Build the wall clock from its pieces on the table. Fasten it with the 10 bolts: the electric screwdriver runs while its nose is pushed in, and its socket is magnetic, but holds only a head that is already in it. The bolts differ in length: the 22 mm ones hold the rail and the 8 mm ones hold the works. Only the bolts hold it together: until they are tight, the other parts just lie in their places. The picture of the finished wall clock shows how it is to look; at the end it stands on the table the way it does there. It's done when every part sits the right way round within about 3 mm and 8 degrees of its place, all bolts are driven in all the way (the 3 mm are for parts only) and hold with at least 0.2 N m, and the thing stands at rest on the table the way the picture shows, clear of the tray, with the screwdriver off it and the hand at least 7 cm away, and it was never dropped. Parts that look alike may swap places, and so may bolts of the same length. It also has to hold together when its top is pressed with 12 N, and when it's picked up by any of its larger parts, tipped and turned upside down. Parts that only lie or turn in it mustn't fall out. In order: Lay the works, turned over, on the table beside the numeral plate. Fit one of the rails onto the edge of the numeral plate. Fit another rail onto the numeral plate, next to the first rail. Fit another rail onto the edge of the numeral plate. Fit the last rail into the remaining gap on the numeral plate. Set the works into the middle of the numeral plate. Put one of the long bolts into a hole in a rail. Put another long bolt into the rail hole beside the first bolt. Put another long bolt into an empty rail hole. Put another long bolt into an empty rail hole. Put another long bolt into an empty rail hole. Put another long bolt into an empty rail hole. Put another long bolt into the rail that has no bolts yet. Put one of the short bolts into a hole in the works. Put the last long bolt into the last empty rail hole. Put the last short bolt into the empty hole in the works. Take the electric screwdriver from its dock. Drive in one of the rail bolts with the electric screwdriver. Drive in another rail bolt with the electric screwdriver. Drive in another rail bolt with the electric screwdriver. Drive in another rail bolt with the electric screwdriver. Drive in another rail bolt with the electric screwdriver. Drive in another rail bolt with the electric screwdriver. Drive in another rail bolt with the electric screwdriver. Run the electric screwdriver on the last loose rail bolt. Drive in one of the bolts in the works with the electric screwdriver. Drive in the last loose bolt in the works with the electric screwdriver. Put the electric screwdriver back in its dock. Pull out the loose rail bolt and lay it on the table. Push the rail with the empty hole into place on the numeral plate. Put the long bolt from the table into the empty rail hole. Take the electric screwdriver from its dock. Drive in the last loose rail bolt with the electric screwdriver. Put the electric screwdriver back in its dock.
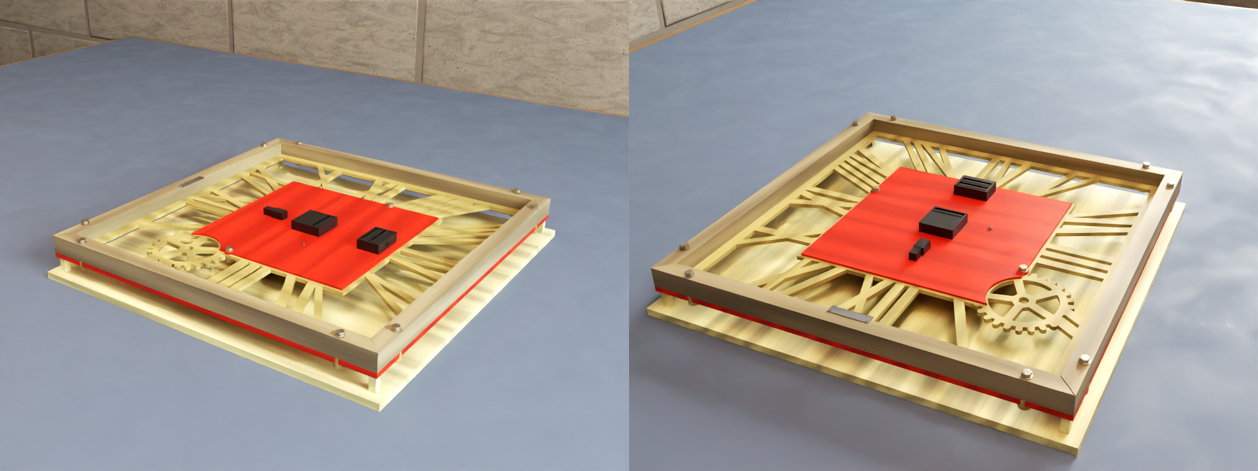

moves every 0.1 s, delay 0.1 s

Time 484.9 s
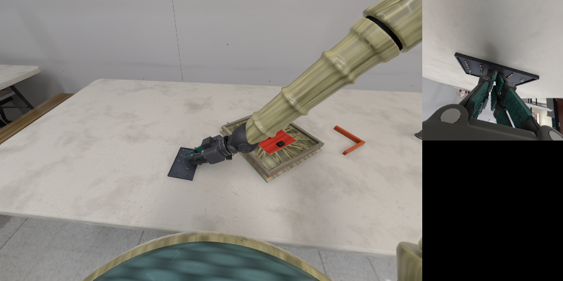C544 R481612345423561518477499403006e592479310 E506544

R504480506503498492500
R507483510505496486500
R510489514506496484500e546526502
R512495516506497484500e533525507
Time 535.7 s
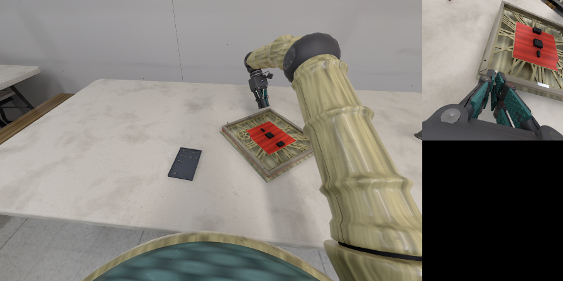C544 R571609432527577443411497454006e559528350 E506544

R500501500
R500502500
R500503500
R500503500
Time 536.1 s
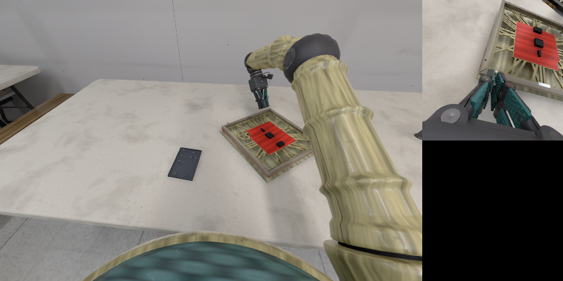C544 R571610432527577443411497454006e559529350 E506544

R500503499
R500503499
R500502500
R500502501
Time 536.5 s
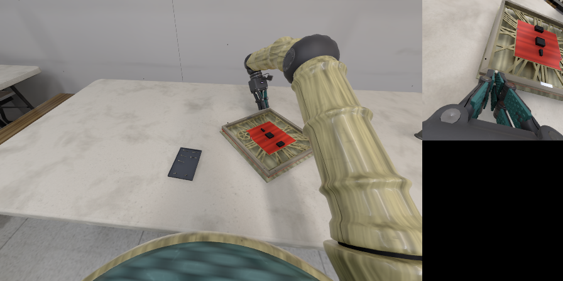C544 R571611432527577443411497454006e559529350 E506544

hold
hold
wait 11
R499500499
hold
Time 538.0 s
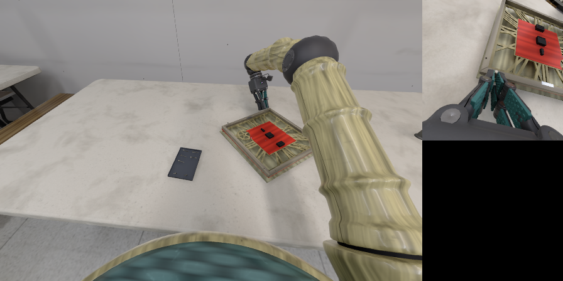C544 R571611432527577443411497454006e559530350 E506544

hold
hold
hold
hold
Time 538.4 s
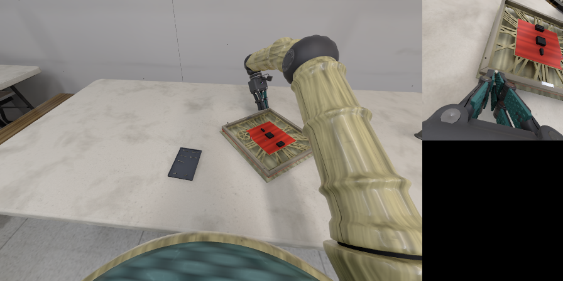C544 R571611432527577443411497454006e559530350 E506544

hold
hold
hold
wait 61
R500500499500500499514
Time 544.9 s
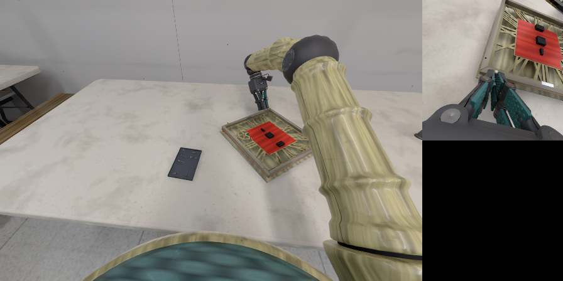C544 R571611432527577443411497454006e559530350 E506544

R499500499500500499506
R499495500
R500486500
R500473499500499501500e504486494
